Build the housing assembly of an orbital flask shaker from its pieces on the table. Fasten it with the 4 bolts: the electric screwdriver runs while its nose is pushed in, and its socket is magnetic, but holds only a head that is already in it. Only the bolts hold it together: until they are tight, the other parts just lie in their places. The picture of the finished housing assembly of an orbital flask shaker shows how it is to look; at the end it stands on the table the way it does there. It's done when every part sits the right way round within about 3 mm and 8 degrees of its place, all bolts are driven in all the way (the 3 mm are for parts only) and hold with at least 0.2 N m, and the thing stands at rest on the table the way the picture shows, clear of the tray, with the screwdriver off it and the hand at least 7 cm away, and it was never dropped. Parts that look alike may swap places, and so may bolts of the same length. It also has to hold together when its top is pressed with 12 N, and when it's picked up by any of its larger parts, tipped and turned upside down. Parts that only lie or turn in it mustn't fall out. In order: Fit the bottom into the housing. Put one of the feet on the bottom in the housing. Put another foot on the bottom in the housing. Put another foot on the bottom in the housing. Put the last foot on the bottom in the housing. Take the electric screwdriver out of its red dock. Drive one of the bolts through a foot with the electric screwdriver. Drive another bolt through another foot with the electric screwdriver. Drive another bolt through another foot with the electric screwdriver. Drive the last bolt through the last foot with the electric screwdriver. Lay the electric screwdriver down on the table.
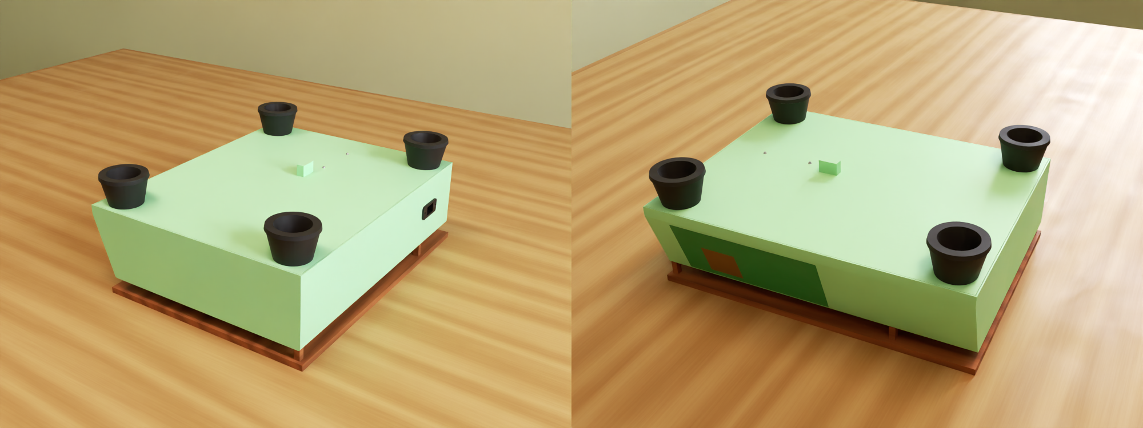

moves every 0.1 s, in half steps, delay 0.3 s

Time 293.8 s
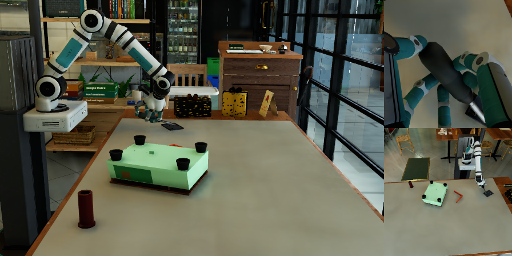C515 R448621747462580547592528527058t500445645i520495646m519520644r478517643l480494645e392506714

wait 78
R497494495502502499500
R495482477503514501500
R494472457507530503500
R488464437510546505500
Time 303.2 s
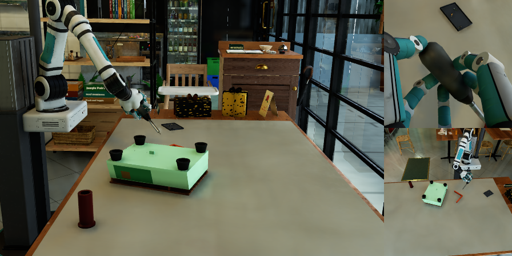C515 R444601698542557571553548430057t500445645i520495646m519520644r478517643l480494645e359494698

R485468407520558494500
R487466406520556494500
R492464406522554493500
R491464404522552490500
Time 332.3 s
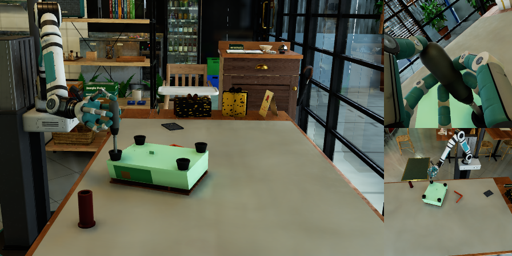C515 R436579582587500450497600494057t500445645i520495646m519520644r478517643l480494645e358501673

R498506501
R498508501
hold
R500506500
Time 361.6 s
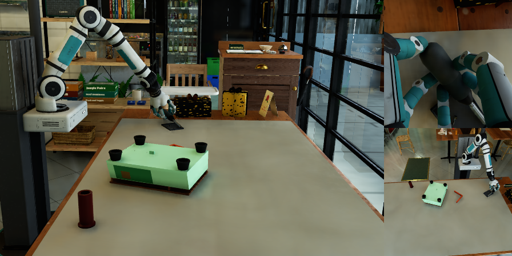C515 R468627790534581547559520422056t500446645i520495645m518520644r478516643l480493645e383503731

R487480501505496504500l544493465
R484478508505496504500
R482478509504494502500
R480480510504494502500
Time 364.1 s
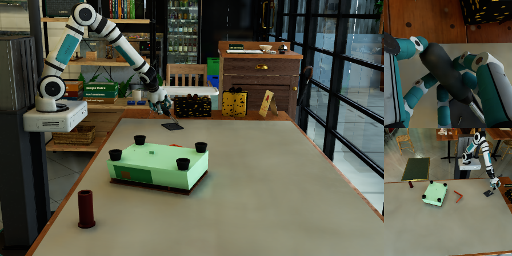C515 R463620792526580554563528428057t500446645i520495645m518520644r477516643l480493645e379500728

Rt499530491
Rt499530491
Rt499530491
Rt499530491
Rt499530491
Rt499530491
Rt499530491
Rt499530491
Rt499530491
Rt499530491
Rt499530491
Rt499530491
Rt499530491
Rt499530491l545494464
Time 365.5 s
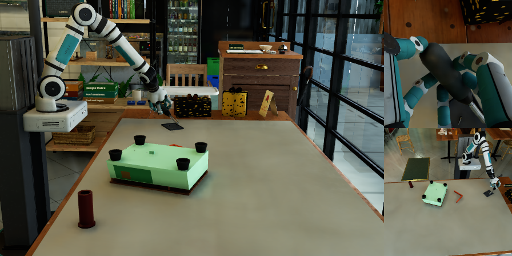C515 R463620792526580554563528428057t500446645i520495645m518520644r478516643l480493645e379500728

Rt499530491
Rt499530491
Rt499530491
Rt499530491
Rt499530491
Rt499530491
Rt499530491
Rt499530491
Rt499530491
Rt499530491
Rt499530491
Rt499530491
Rt499530491
Rt499530491
Rt499530491
Rt499530491
Rt499530491
Rt499530491
Rt499530491
Rt499530491
Rt499530491
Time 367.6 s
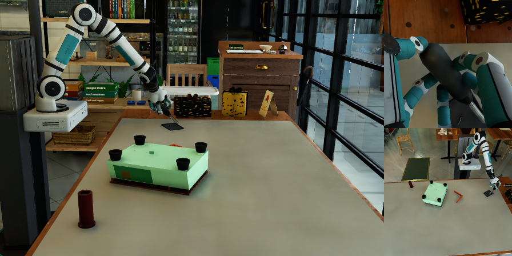C515 R463620792526580554563528428056t500446645i520495645m518520644r478516643l480493645e379500728

Rt499530491
Rt499530491
Rt499530491
Rt499530491
Rt499530491
Rt499530491
Rt499530491
Rt499530491
Rt499530491
Rt499530491
Rt499530491
Rt499530491m465490481
Rt499530491
Rt499530491
Rt499530491
Rt499530491
Rt499530491
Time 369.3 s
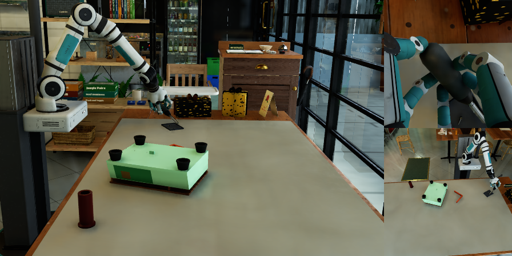C515 R463620792526580554563528428057t500446645i520495645m518520644r478516643l480493645e379500728

Rt499530491
Rt499530491
Rt499530491
Rt499530491
Rt499530491m465490480
Rt499530491
Rt499530491
Rt499530491
Rt499530491
Rt499530491
Rt499530491
Rt499530491
Rt499530491
Rt499530491
Rt499530491
Rt499530491
Rt499530491
Rt499530491
Rt499530491
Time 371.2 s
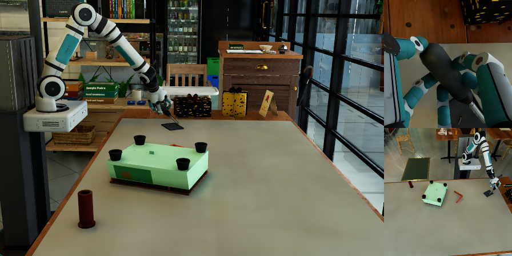C515 R463620792526580554563528428057t500446645i520495645m518520644r478516643l480493645e379500728

Rt499530491
Rt499530491
Rt499530491
Rt499530491
Rt499530491
Rt499530491
Rt499530491
Rt499530491
Rt499530491
Rt499530491
Rt499530491
Rt499530491
Rt499530491
Rt499530491
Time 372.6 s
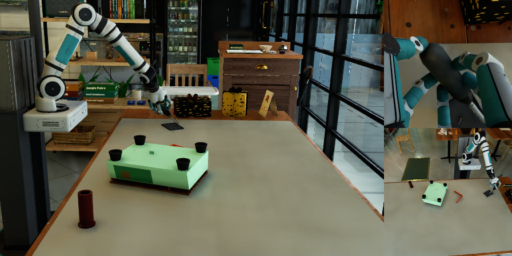C515 R463620792526580554563528428057t500446645i520495645m518520644r478516643l480493645e379500728

Rt499530491
Rt499530491
Rt499530491
Rt499530491
Rt499530491
Rt499530491
Rt499530491
Rt499530491
R498492494t499530491
R501478476503506498500t499530491
R503464453508512495500t499530491
R505456426513516494500t499530491
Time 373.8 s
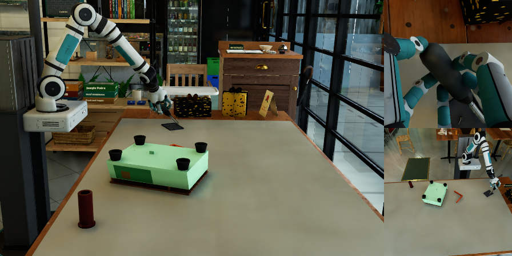C515 R463620792526580554563528428057t500446645i520495645m518520644r478516643l480493645e378500728

R505454409515520493500t499530491
R507456403516522492500t499530491
R508462405516522492500t499530491
R509468404515522493500t499530491
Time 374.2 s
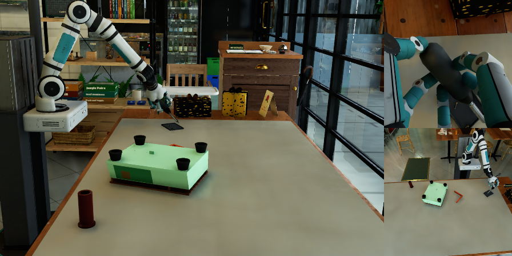C515 R465612778536573558555533424057t500446645i520495645m518520644r478516643l480493645e371496720

R508472402513524491500t499530491
R507474400515524490500t499530491
R506474401516524492500t499530491
R508472402516524492500t499530491
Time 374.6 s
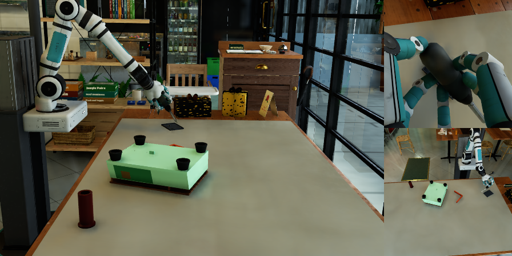C515 R467605759548565559545539420056t500446645i520495645m518520644r477516643l480493645e363493714

R510472401516522492500t499530491
R507472400516522492500t499530491
R506472401515524490500t499530491
R507470403515524490500t499530491
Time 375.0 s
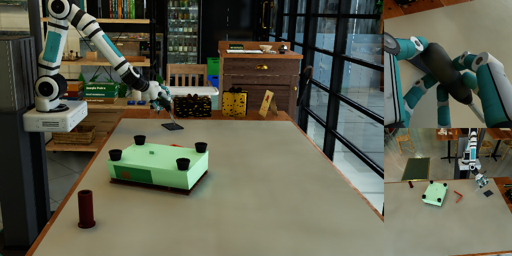C515 R470599737562554557533547418056t500446645i520495645m518520644r477516643l480493645e360493710

R510472401516524492500t499530491
R512474400516524492500t499530491
R512476400516524492500t499530491
R511478398516524492500t499530491
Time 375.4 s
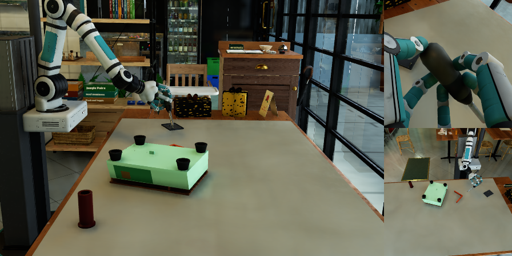C515 R473593715575543551523556420056t500446645i520495645m518520644r477516643l480493645e359493706

R512476397516524492500t499530491
R513474399515524490500t499530491
R513474401515524490500t499529491
R512474404516524492500t499529491
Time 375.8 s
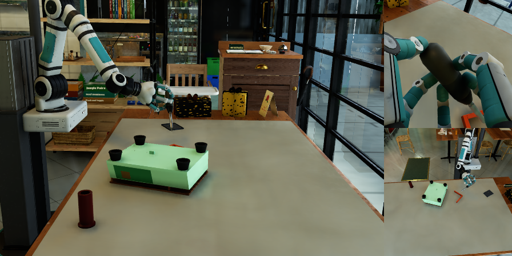C515 R476588693585532541512565425056t500446645i520495645m518520644r477516643l480493645e362494700

R510474405516524492500t499529491
R508474405516524492500t499529491
R507474403516524492500t499529491
R507474403516524492500t499529491
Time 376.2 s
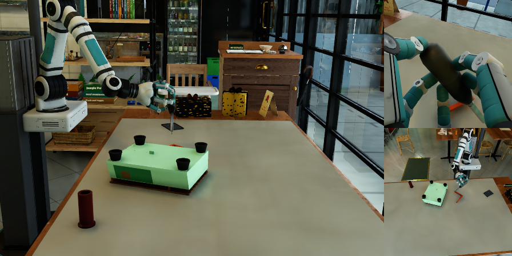C515 R480582670593522529503574433056t500447645i520495645m518520644r477516643l480493645e365496694

R508474402515524490500t499529491l545494463
R507474403515524490500t499529491
R505476404516526492500t499529491
R508480402516526492500t499529491
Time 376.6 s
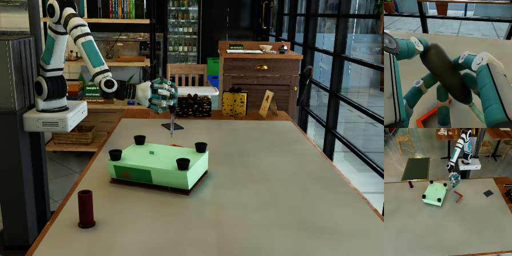C515 R483576646598513512496583444056t500447645i520495645m518520644r477516643l480493645e367498688

R512482400516524492500t499529491
R512482400516524492500t499529491
R509480399516524492500t499529491
R507482400516524492500t499529491
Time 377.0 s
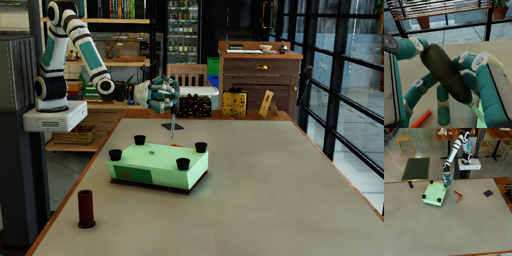C515 R485572626600508497492589455056t500447645i520495645m518520644r478516643l480493645e370501682

R508482402515526490500t499529491
R511480403515526490500t499529491
R513478401516524492500t499529491
R514478400516524492500
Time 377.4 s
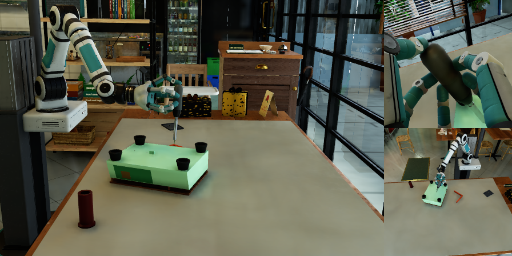C515 R488569603598503481491594468056t500447645i520495645m518520644r478516643l480493645e374505675

R514482400516526492500
R512490404516526492500
R508500416515522493500
R504512443510516494500
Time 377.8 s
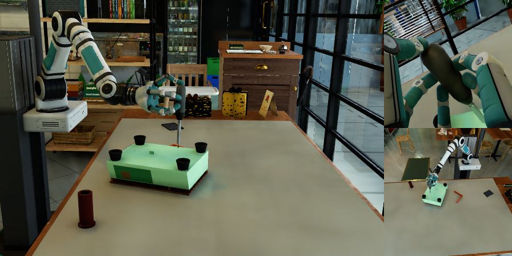C515 R492565579593501464492598482056t500447645i520495645m518520644r478516643l480493645e378512668

R500524471505510497500
R499528491
R498524501
R499512503
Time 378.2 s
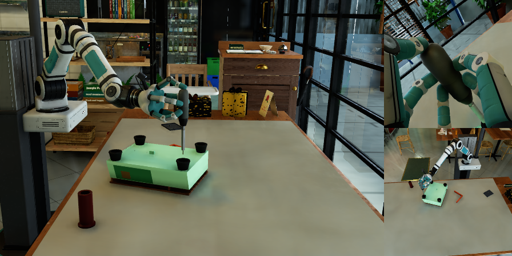C515 R493568562587501450495600493056t500447645i520495645m518520644r478516643l480493645e382518663

R499502503
hold
hold
hold
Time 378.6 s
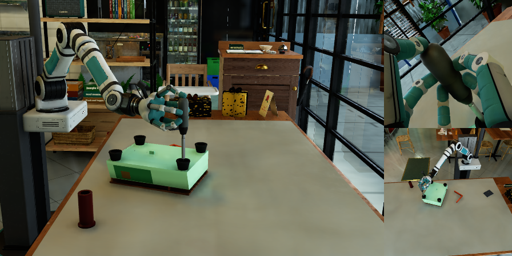C515 R494572562587501450495600493056t500447645i520495645m518520644r478516643l480493645e383520661

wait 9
Rt499529492
Rt499529492
hold
hold
hold
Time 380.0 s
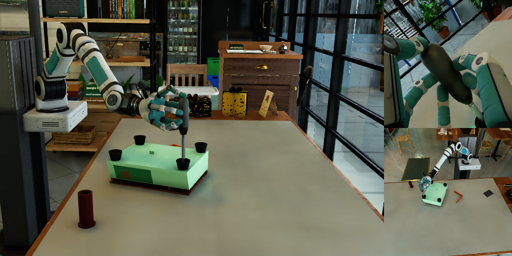C515 R493572562587501450495600493056t500447645i520495645m518520644r478516643l480493645e383520661

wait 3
Rt499529491
Rt499529491
Rt499529492
Rt499529492
Rt499529492
Rt499529491
Rt499529491
Rt499529492
Rt499529492
Rt499529492
Rt499529492
Rt499529492
Rt499529492
Rt499529492
Rt499529492
Rt499529492
Rt499529492
Rt499529492
Rt499529492
Rt499529492
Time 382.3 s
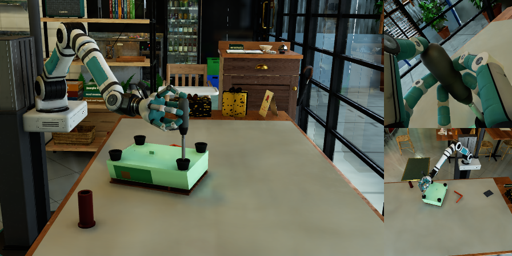C515 R493572562587501450495600493056t500447645i520495645m518520644r478516643l480493645e383520661

Rt499529492
Rt499529492
Rt499529492
Rt499529492
Rt499529492
Rt499529492
Rt499529492
Rt499529492
Rt499529492
Rt499529492
Rt499529492
Rt499529492
Rt499529492
Rt499529492
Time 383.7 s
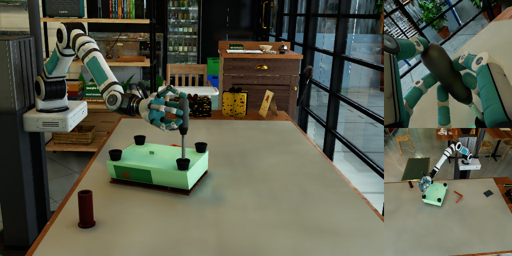C515 R493572562587501450495600493056t500447645i520495645m518520644r478516643l480493645e383520661

Rt499529492
Rt499529492
Rt499529492
Rt499529492
Rt499529492
Rt499529492
Rt499529492
Rt499529492
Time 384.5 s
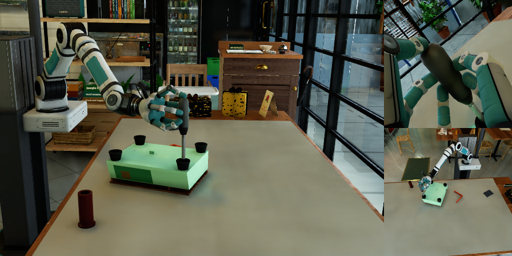C515 R493572562587501450495600493056t500447645i520495645m518520644r478516643l480493645e383520661

Rt499529492
Rt499529492l545495463
Rt499529492
Rt499529492
Rt499529492
Rt499529492
Rt499529492
Rt499529492
Rt499529492
Rt499529492
Rt499529492
Rt499529492
Rt499529492
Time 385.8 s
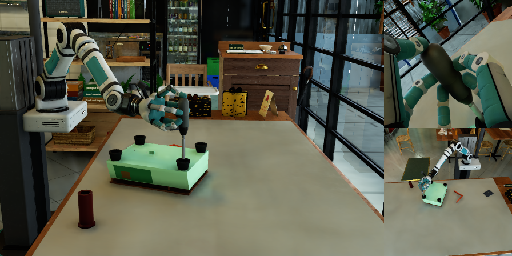C515 R493572562587501450495600493056t500447645i520495645m518520644r478516643l480493645e383520661

Rt499529492
Rt499529492
Rt499529492
Rt499529492
Rt499529492
Rt499529492
Rt499529492
Rt499529492
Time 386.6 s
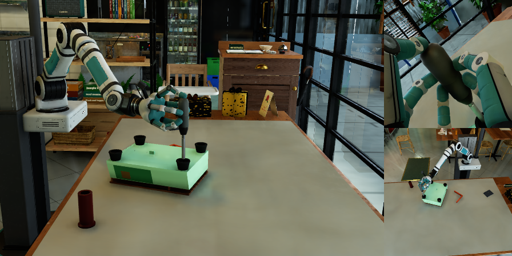C515 R493572562587501450495600493056t500447645i520495645m518520644r478516643l480493645e383520661

Rt499529492
Rt499529492
Rt499529492
Rt499529492
Rt499529492
Rt499529492
Rt499529492
Rt499529492
Rt499529492
Rt499529492
Rt499529492
Rt499529492
Rt499529492
Rt499529492
Rt499529492
Rt499529492
Rt499529492
Rt499529492
Rt499529492
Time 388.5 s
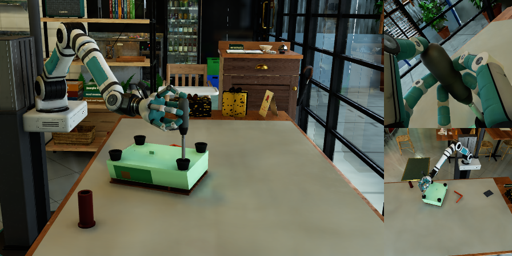C515 R493572562587501450495600493056t500447645i520495645m518520644r478516643l480493645e383520661

Rt499529492
Rt499529492
Rt499529492
Rt499529492
Rt499529492
Rt499529492
Rt499529492
Rt499529492
Rt499529492
Rt499529492
Rt499529492
R498498504t499529492
R497502502t499529492
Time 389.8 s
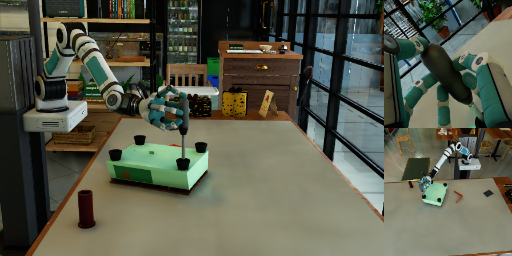C515 R493572562587501450495600493056t500447645i520495645m518520644r478516643l480493645e383520661

R497506502t499529492
R497508502t499529492
R498506504t499529492
R498502504t499529492
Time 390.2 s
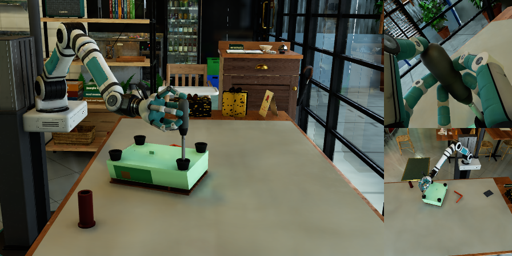C515 R493573562587501450495600493056t500447645i520495645m518520644r478516643l480493645e384520661

R498500504t499529492
R497500502t499529492
R498500501t499529492
R498502501t499529492
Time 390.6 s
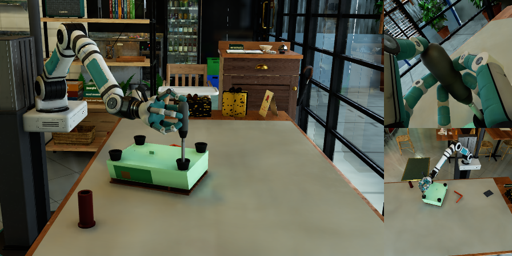C515 R493575562587501450495600493056t500447645i520495645m518520644r478516643l480493645e384520661

R498502501t499529492
R498500501t499529492
R498498501t499529492
R498498501t499529492
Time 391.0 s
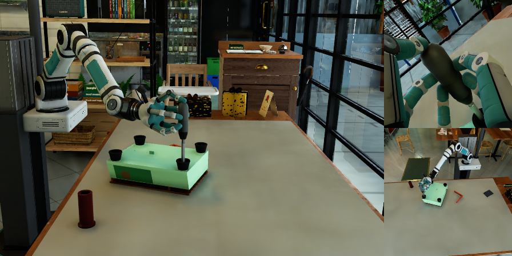C515 R493576562587501450495600493056t500447645i520495645m518520644r478516643l480493645e384521660

R498500501t499529492
R498500504t499529492
R498500504t499529492
R498498501t499529492
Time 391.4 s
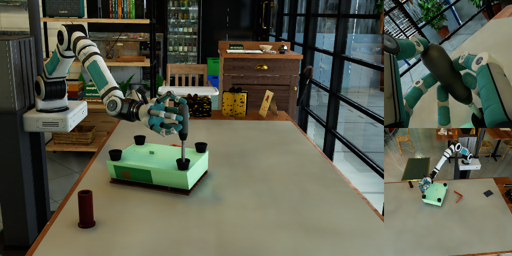C515 R493577562587501450495600493056t500447645i520495645m518520644r478516643l480493645e384521660

R498500501t499529492
R498500501t499529492
R498502501t499529492
R497504502t499529492
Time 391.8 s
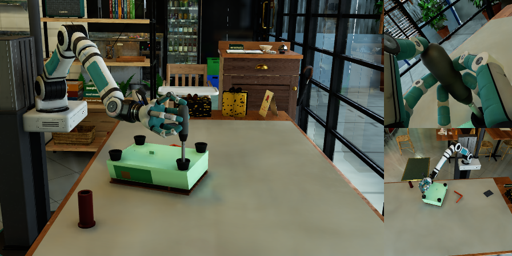C515 R493577562587501450495600493056t500447645i520495645m518520644r478516643l480493645e385522660

R498496501t499529492
R498496501t499529492
Rt499529492
Rt499529492
Rt499529492
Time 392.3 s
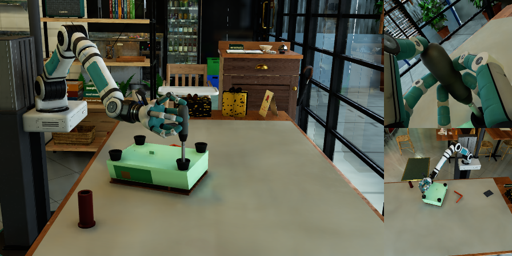C515 R493578562587501450495600493056t500447645i520495645m518520644r478516643l480492645e385522660

Rt499529492
Rt499529492
Rt499529492
Rt499529492
Rt499529492
Rt499529492
Rt499529492
Rt499529492
Rt499529492
Rt499529492
Rt499529492
Rt499529492
R500498500t499529492
R502500499t499529492
R498500501t499529492
R493498504t499529492
R491498508t499529492
